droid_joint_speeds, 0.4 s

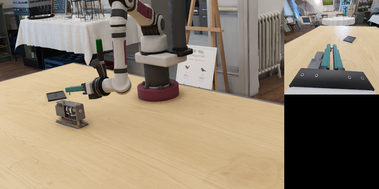R joints -27 58 115 -106 99 -30, 356 -82 109, 24 -96 -16, -97 -22 -12, 8. Camera 1064 1154 505, -62 -73 -30, -74 66 -9

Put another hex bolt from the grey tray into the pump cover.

[-0.55, 0.23, 0.09, -0.60, 0.58, -0.41, 1.00]
